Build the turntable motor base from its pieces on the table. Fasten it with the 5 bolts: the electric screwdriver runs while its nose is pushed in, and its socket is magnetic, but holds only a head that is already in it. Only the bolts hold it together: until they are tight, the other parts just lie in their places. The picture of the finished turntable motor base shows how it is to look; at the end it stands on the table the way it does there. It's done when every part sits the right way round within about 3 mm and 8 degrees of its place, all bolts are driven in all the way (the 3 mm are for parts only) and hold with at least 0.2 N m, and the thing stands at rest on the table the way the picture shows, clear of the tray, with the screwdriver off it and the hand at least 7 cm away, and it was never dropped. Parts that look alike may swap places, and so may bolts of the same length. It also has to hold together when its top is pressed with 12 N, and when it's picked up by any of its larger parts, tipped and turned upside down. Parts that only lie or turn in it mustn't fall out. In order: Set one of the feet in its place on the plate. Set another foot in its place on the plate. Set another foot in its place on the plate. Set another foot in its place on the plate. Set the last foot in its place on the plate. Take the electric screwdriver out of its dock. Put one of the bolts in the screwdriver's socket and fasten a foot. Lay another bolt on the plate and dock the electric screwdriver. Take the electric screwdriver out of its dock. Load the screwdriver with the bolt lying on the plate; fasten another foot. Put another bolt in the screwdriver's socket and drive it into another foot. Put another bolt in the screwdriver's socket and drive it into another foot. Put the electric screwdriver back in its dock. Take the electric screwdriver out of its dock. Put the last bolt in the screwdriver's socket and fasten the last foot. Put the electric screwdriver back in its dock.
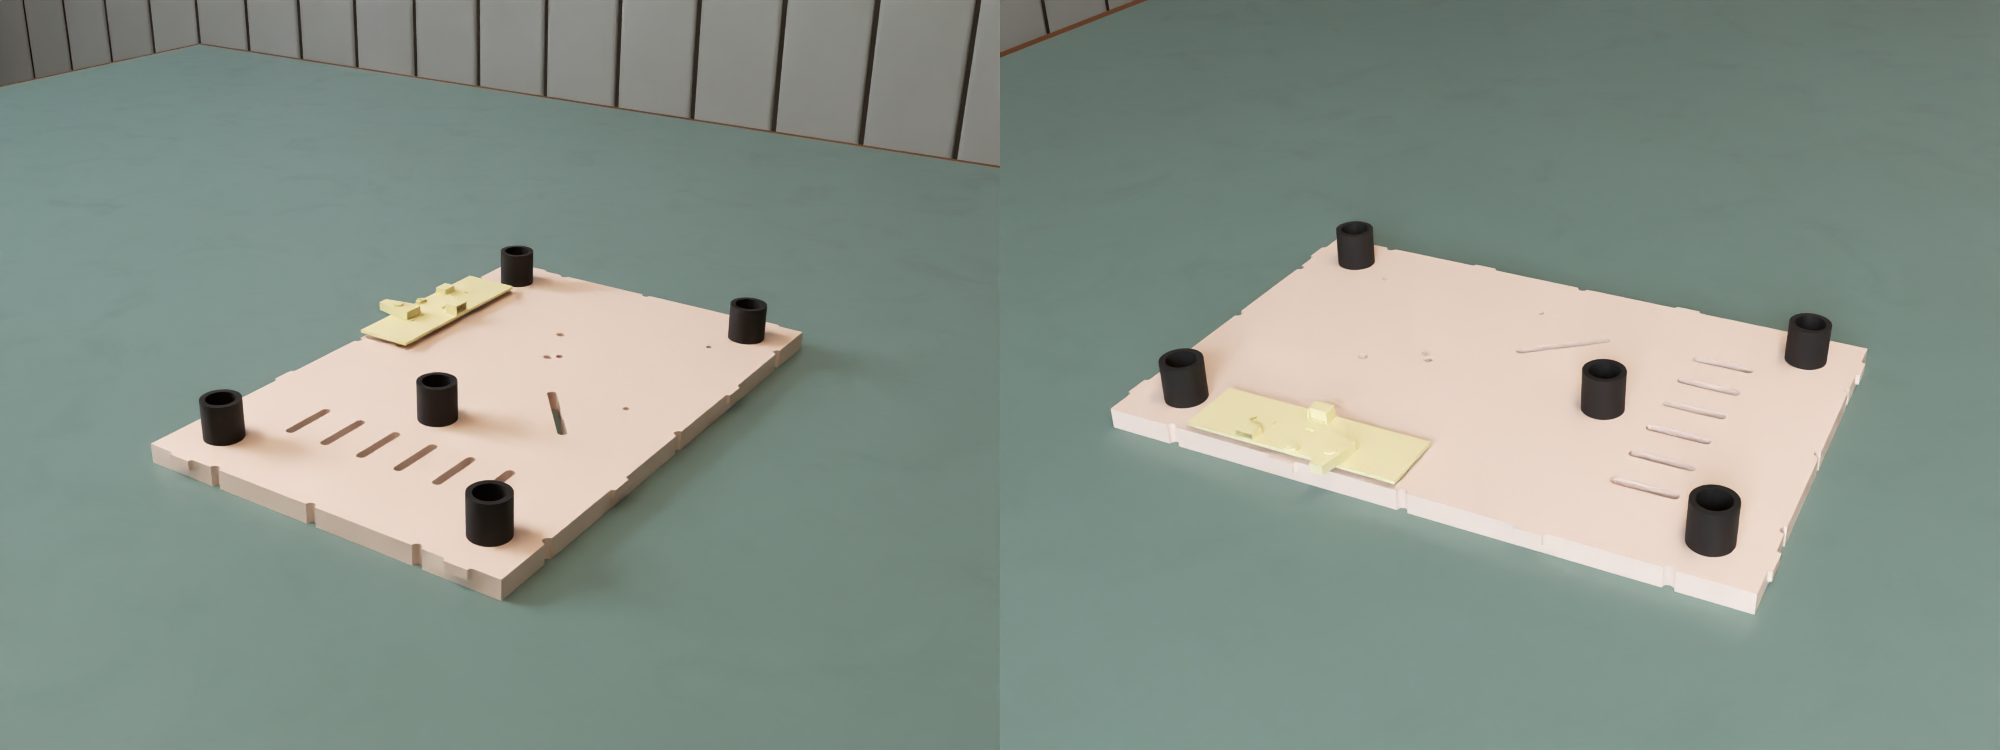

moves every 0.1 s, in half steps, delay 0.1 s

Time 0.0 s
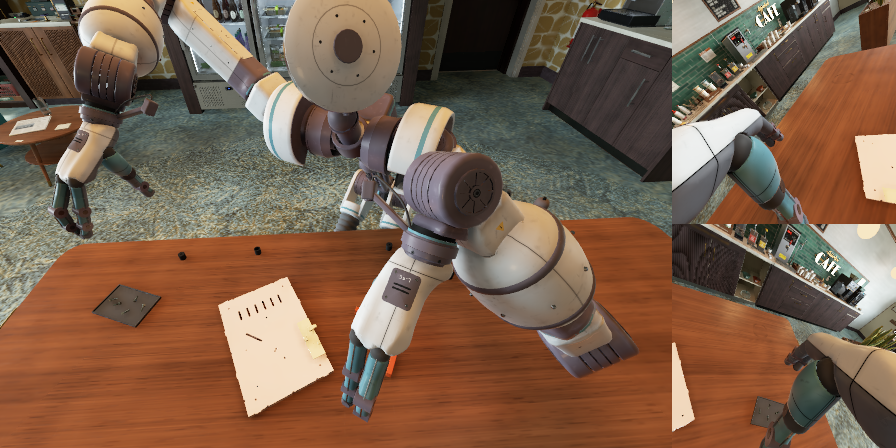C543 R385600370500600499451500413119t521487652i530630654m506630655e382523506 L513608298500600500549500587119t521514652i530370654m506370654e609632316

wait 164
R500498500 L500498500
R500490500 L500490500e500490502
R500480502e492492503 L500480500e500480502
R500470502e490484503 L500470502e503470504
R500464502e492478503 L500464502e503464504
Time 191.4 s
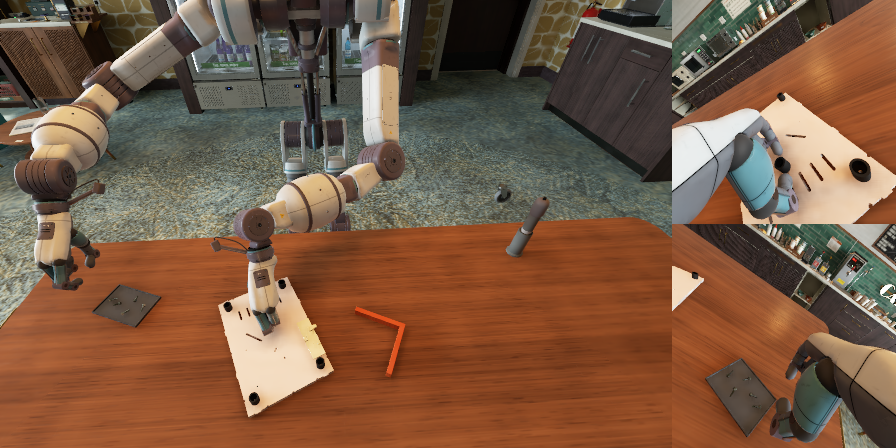C543 R339652368501600500505500400020t524530633i525587635m509554592e317583506 L453679353500600500468500595021t524470634i525413635m509445591e533626454

hold
Lm500500501
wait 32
L500498500
L500484500e505494491
L500466500
L502438500
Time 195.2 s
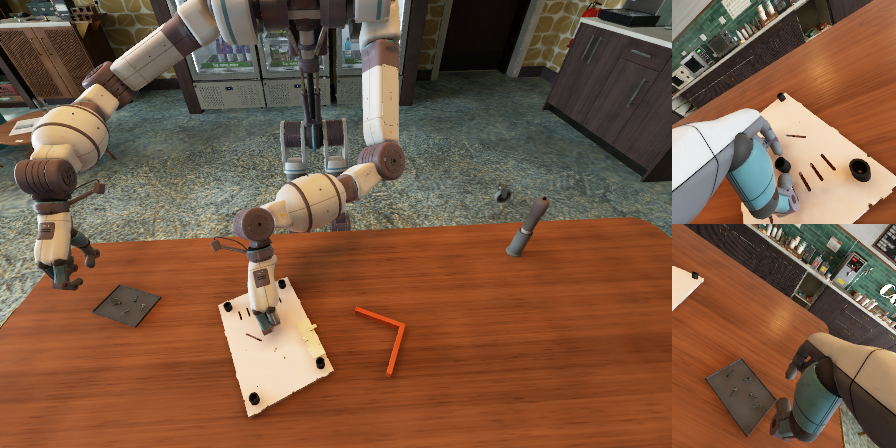C543 R339653368501600500505500400020t524530633i525587635m509554592e317583506 L453678353500600500468500595020t524470633i525413635m509446593e534626454

L504420501
L517408506e524484482
L536410511
L564426521
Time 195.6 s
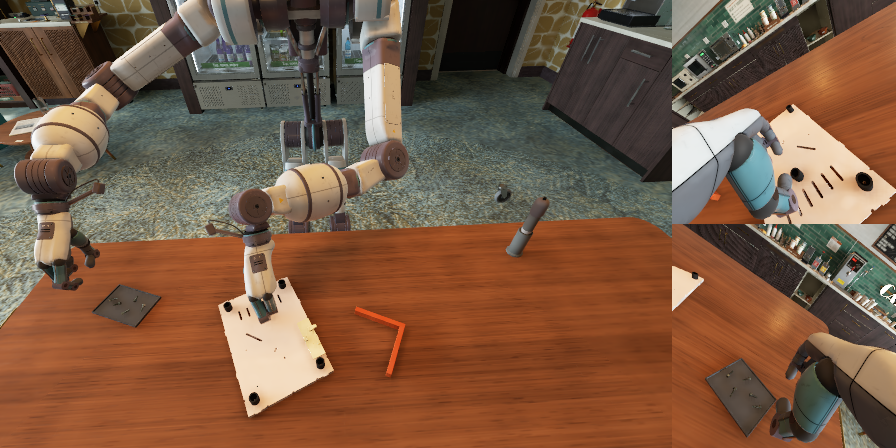C543 R339652368501600500505500400020t524530633i525587635m509554592e317583506 L455661354500600500468500595020t524470633i525413635m509446593e539623450

L581446531
L594464535e584504524
L596470535
L598472534
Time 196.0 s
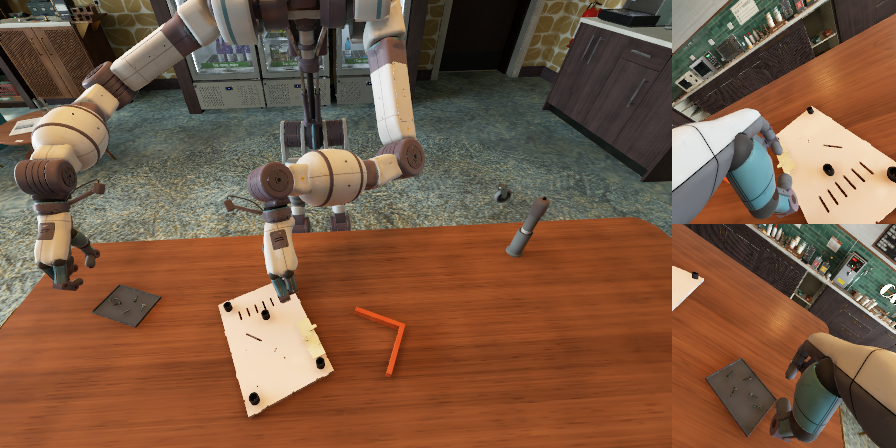C543 R339652368501600500505500400020t524530633i525587635m509554592e317583506 L471650360500600500469500595020t524470633i525413635m509446593e555624455

L596474536e584496534
L598472534
L598472536
L598472536e583486540
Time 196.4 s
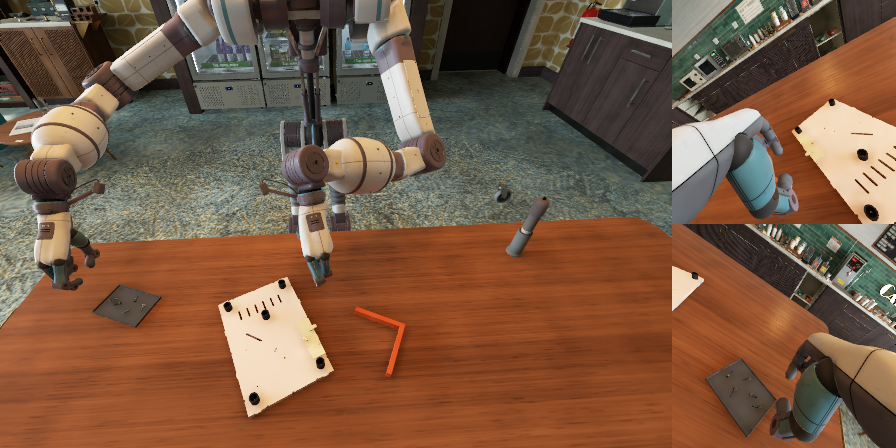C543 R339652368501600500505500400020t524530633i525587635m509554592e317583506 L488645366500600500469500595020t524470633i525413635m509446593e568623460

L598472534
L598470534
L596472536
L596470536e583472544
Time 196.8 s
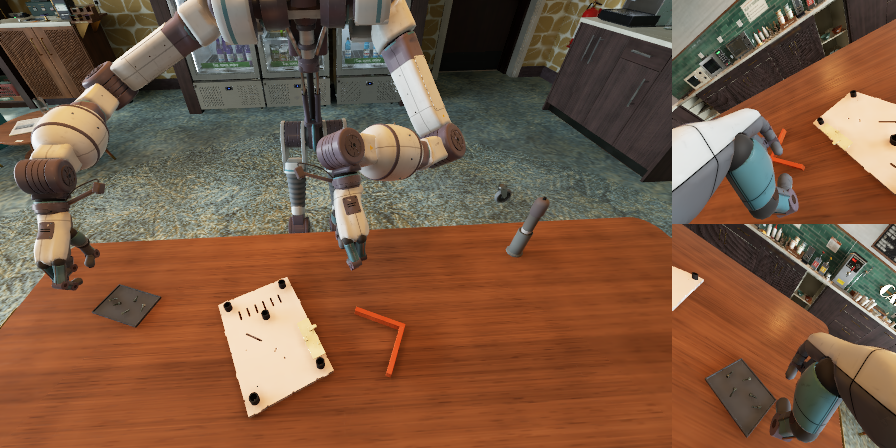C543 R339652368501600500505500400020t524530633i525587635m509554592e317583506 L508640373500600500469500595020t524470633i525413635m509446593e584620469

L596470536
L598470536
L598470534
L598472534e579454559
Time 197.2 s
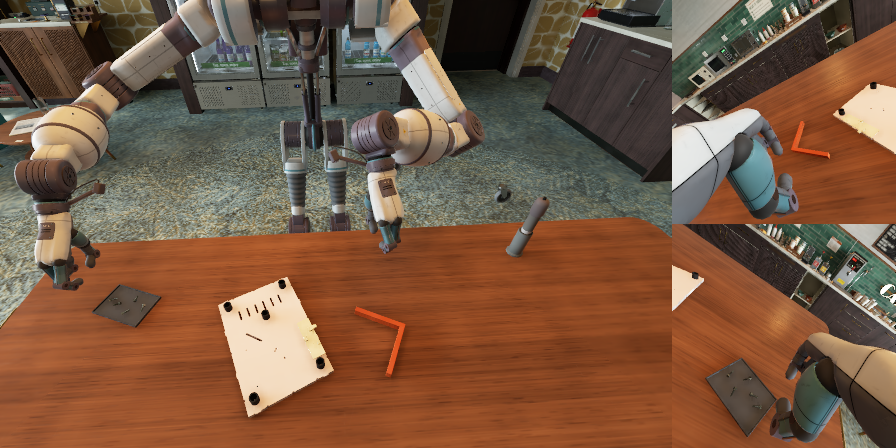C543 R339652368501600500505500400020t524530633i525587635m509554592e317583506 L530633381500600500469500595020t524470633i525413635m509446593e605613482

L596474536
L596470536
L596472536
L596472535
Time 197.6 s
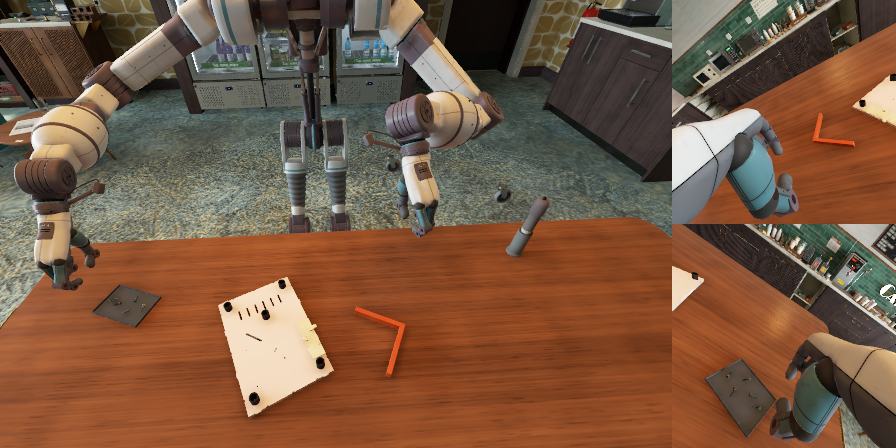C543 R339652368501600500505500400020t524530633i525587635m509554592e317583506 L547628387500600500469500595020t524470633i525413635m509446593e617605492

L596472535e571422569
L596472535
L598472534500498500500
L598476536502494500500
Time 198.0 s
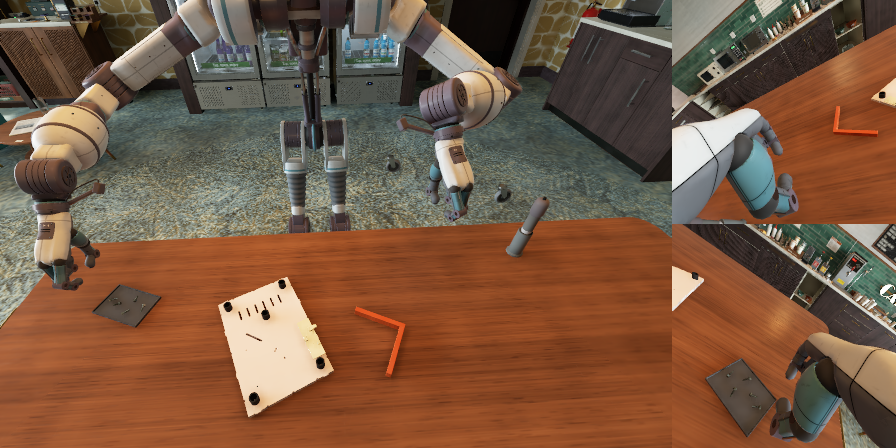C543 R339652368501600500505500400020t524530633i525587635m509554592e317583506 L567622394500600500468500595020t524470633i525413635m509446593e632590506

L599478538502490500500
L596482536502484500500
L594488535502478502500e540380555
L585494530504476501500
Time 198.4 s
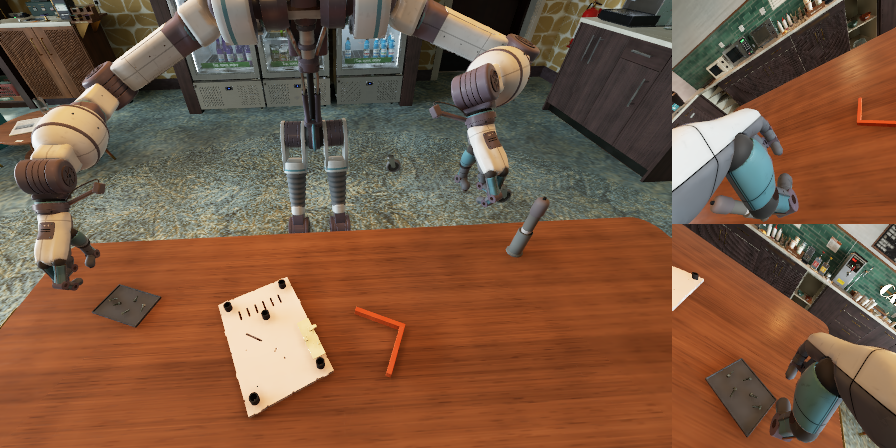C543 R339652368501600500505499400020t524530633i525587635m509554592e317583506 L587617401500600501462499593020t524470633i525413635m509446593e643569521

L574496526504476499500
L566500523504474499500e509448523
L572500526504470499500e495514537
L584502532504466501500e487558548
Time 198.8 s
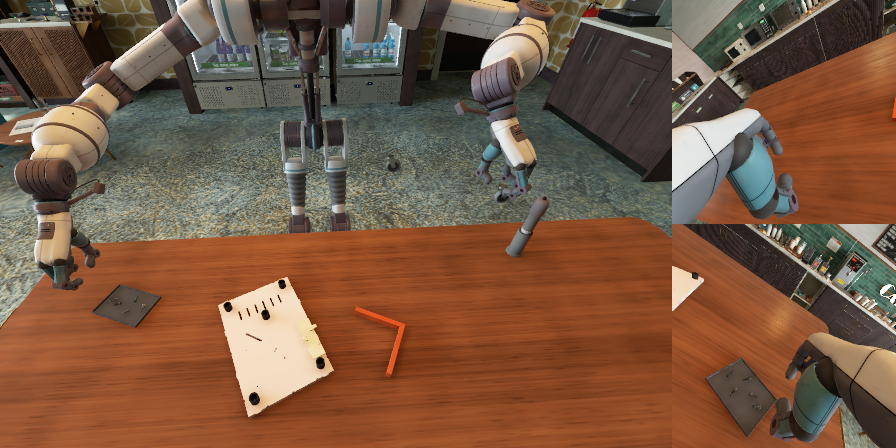C543 R339652368501600500505500400020t524530633i525587635m509554592e317583506 L604616407499600503445497583020t524470633i525413635m509446593e647552529

L595506539506462501500
L597506538506460499500
L594496533504462497500
L588502534506462499500e489522524
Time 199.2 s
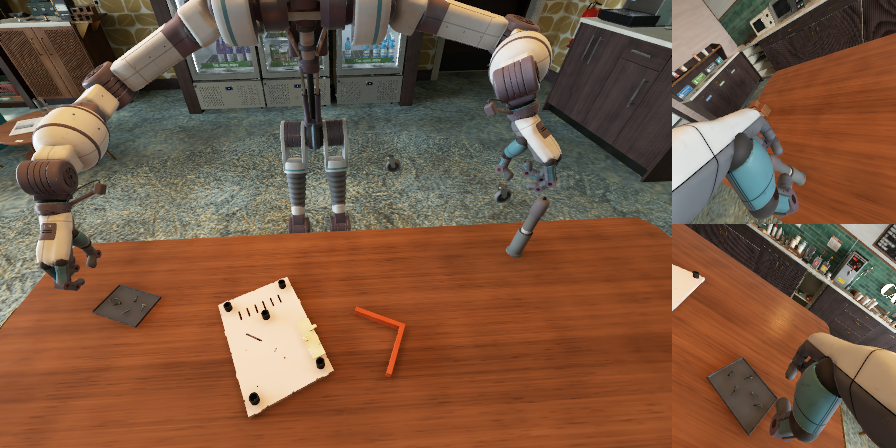C543 R339652368501600499505499400020t524530633i525587635m509554592e316583506 L623617413496600505425494566020t524470633i525413635m509446593e644564539

L577502529506468499500
L564498523506472497500
L547506519506480497500
L532502512502486498500
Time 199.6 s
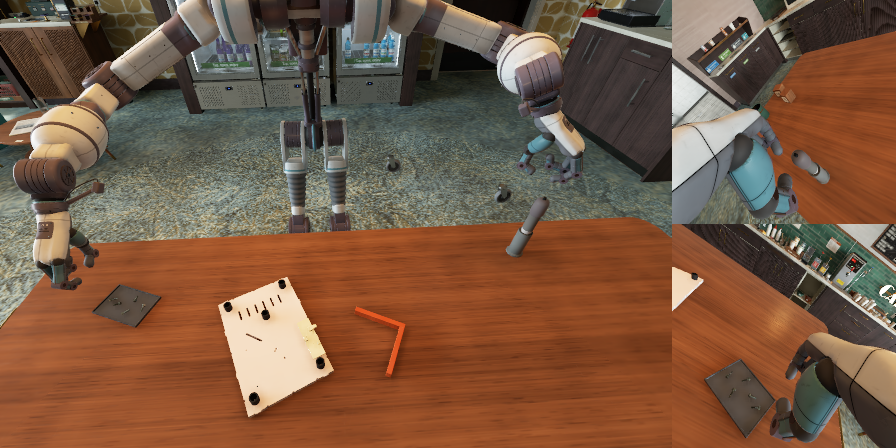C543 R339653368501600500505500400020t524530633i525587635m509554592e317583506 L637617419494600508413492548020t524470633i525413635m509446593e643567541

L517500504
L506500501502498500500
hold
hold
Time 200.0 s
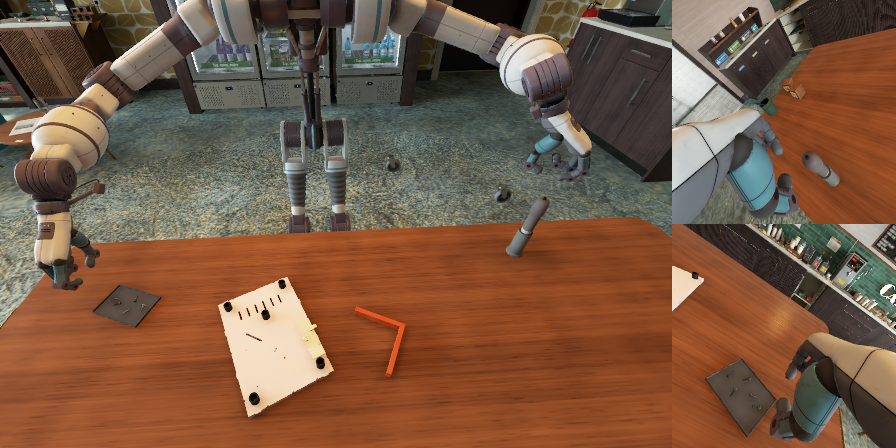C543 R339652368501600500505500400020t524530633i525587635m509554592e317583506 L640617420494600508411491545020t524470633i525413635m509446593e642567542

hold
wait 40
Lt500500501i500499501
Lt500505508i500492510m499499510
Lt500519517i501477518m498488535
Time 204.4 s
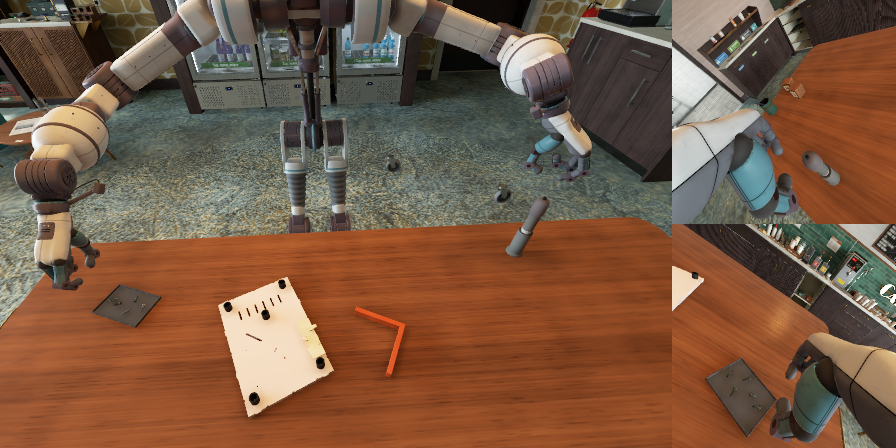C543 R339652368501600500505500400020t524530633i525587635m509554592e317583506 L640617420494599508411491545021t524470634i525412636m509446593e642567541

Lt500530518i504465516m499454555
Lt499534511i505468507m501429548
Lt498526502i507482500m502446525
Lt497513498i505494499m502469503
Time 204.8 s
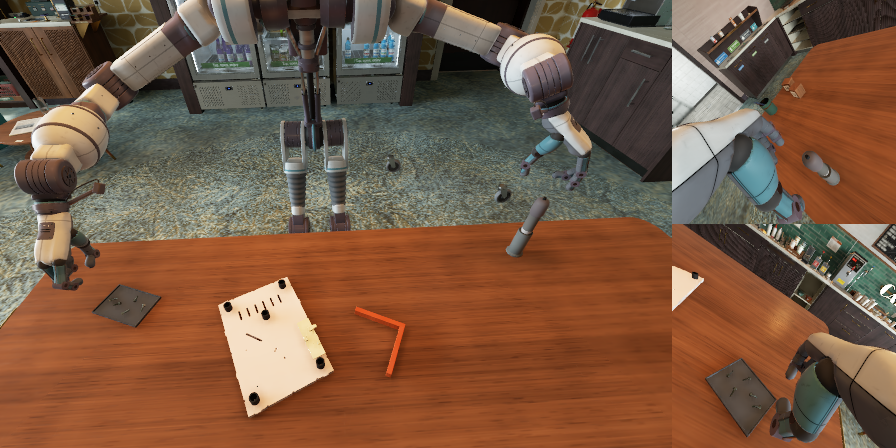C543 R339652368501600500505500400020t524530633i525587635m509554592e317583506 L640617420494599508411491545089t524500653i528376655m507405650e642567541

Lt498505499m501487500
Lm500491500
hold
hold
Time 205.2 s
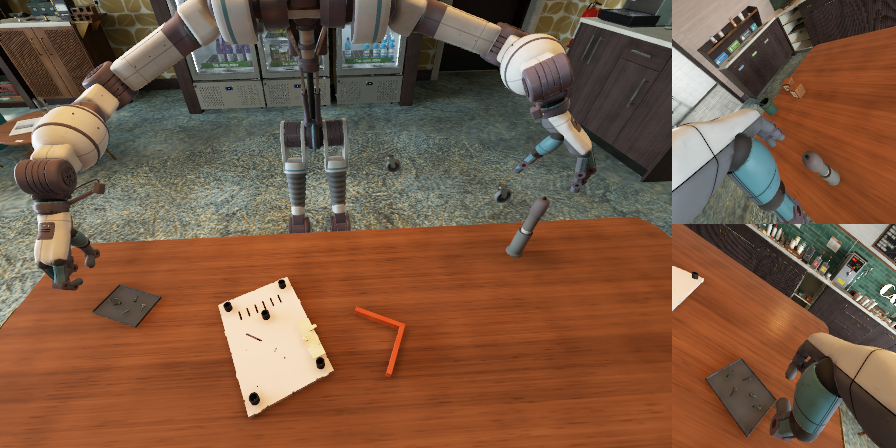C543 R339652368501600500505500400020t524530633i525587635m509554592e317583506 L640617420494600508411491545119t521514652i533370654m509371655e642567541

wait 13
L499502496t500493501i500506501m500503499
L497506482t500490501i500509501m500506499
L493516467t500488501i500511501m500509500e515466465
L491532453t500489500i500510500m500510500
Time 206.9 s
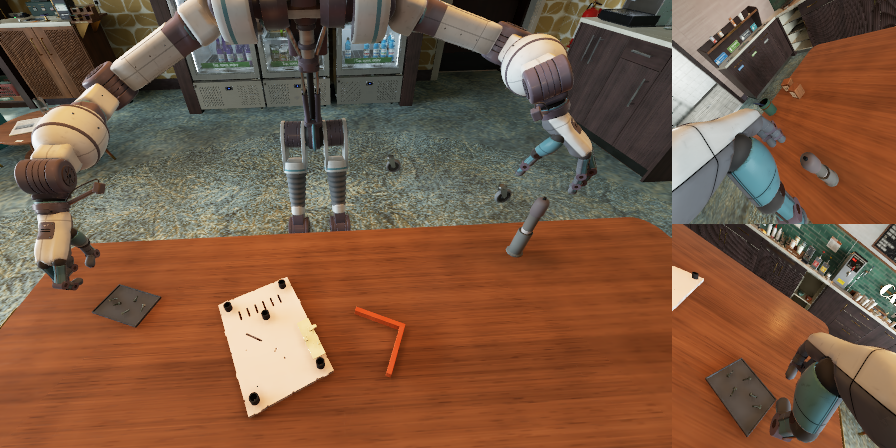C543 R339652368501600500505500400020t524530633i525587635m509554592e317583506 L640619417494599508411491545105t522504653i533380655m509376654e644564538

L493550454498500498500t500489500i501510500m500511500
L498564472t500489500i501510500m500511500e504490471
L499576492498500500500t500494500i500510500m500511500
L500576502t500494500i500504500m500511500
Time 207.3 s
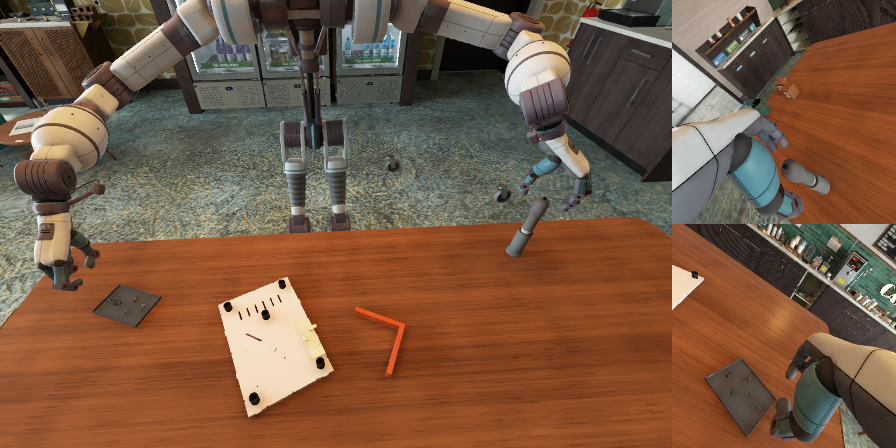C543 R339652368501600500505500400020t524530633i525587635m509554592e317583506 L639630411495600508411492545079t522491653i534393655m509390654e645560531

L499576504t500496500i500504500m500505500
L500568500t500496500i500504500m500505500
L500560498t500496500m500505500e490534499
L500554500t500496500i500504500
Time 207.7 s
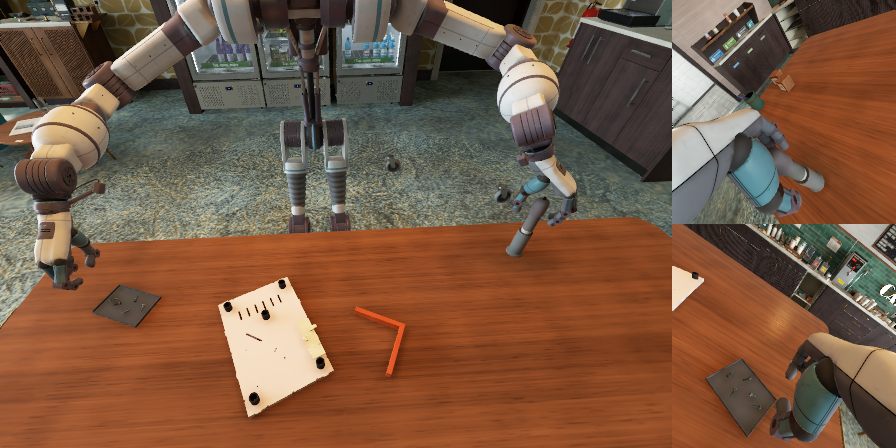C543 R339652368501600500505500400020t524530633i525587635m509554592e317583506 L639643411495600508411492545070t522487653i534397655m509397654e643568531

L500546500t500494500
L500532500t501484499i499508499m500507499
L500522500t501477497i499512499m500510498
L500518500t499504500i500499500m500499500
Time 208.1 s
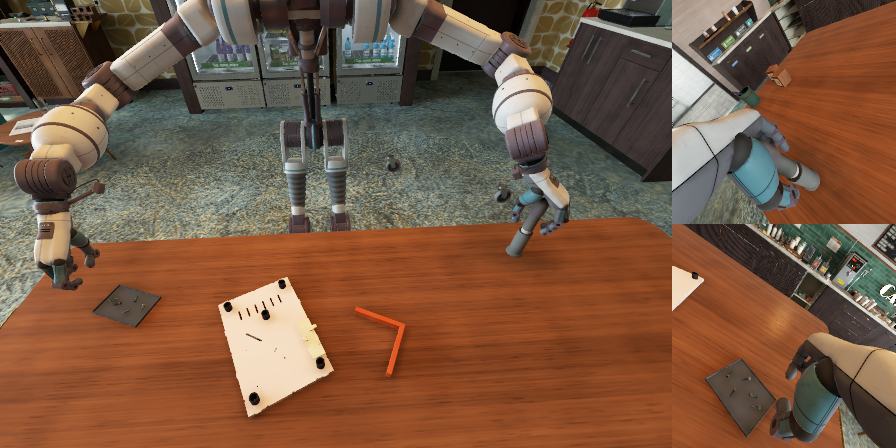C543 R339652368501600500505500400020t524530633i525587635m509554592e317583506 L639652411495600508411492545045t522471652i533406654m509406653e641574531

L500516498t499512501
L500514498
L500510500
hold
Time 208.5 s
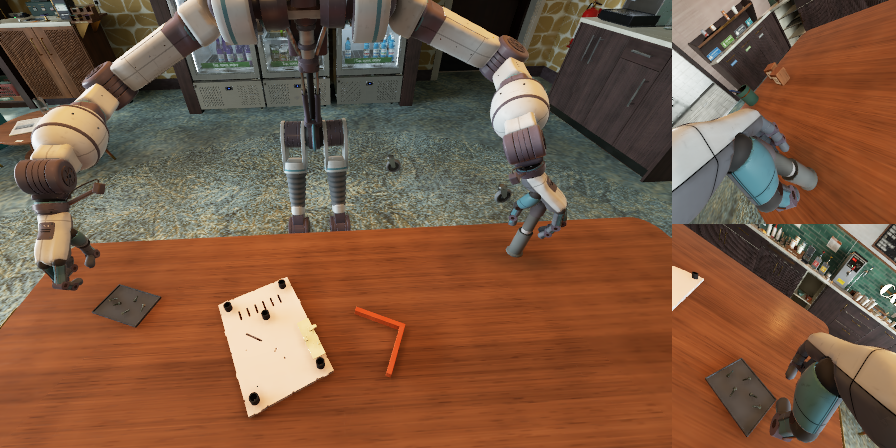C543 R339652368501600500505500400020t524530633i525587635m509554592e317583506 L639654411495600508411492545061t521482653i534401655m509401654e640576531

Lt500495500i500503500m500502500
L500498502t500494500i500505500m500504500
L500496500t500493500i500505500m500504500
L500496500i500505500m500504500
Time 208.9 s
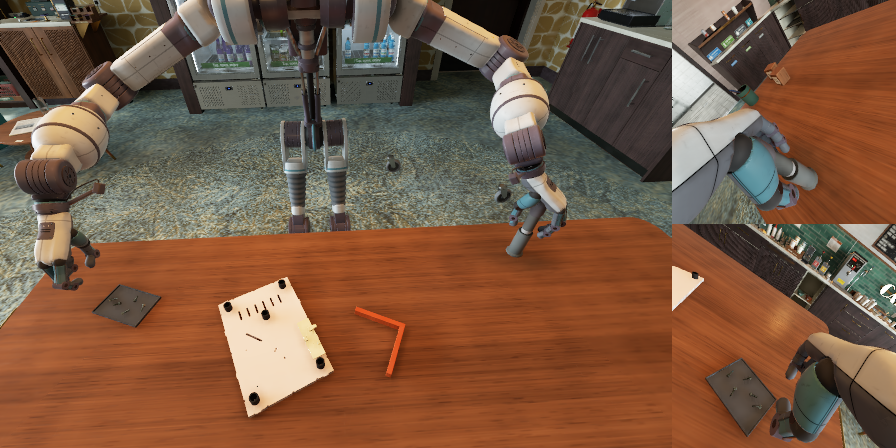C543 R339653368501600500505500400020t524530633i525587635m509554592e317583506 L639654411495600508411492545054t521478653i534404655m509403654e640576531

Lt500496500i500505500m500504500
Lt500497500i500505500m500504500
Lt500497500i500505500m500504500
Lt500496500i500505500m500504500
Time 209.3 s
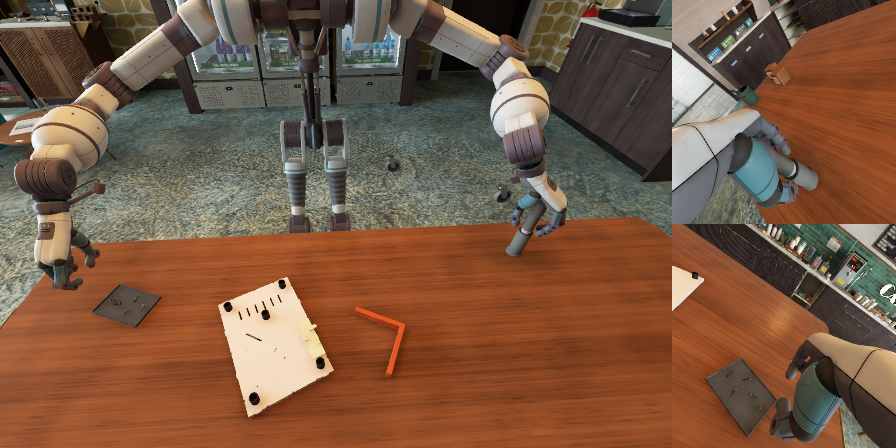C543 R339652368501600500505500400020t524530633i525587635m509554592e317583506 L639654411495600508411492545043t522473653i534411655m509409654e640575531

Lt500496500i500505500m500504501
Lt500496500i500505500m501504501
Lt500496500i500505500m501505500
Lt500496500i500505500m500506500
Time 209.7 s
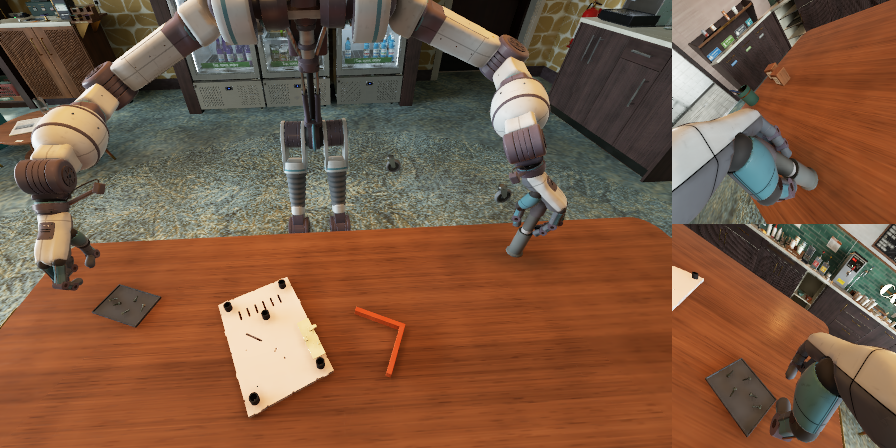C543 R339652368501600500505500400020t524530633i525587635m509554592e317583506 L639654411495600508411492545033t522469653i534417655m509414655e640575531

Lt500495500i500505500m500506500
Lt500501500i500501500m500505500
Lm500506500
Lm500506500
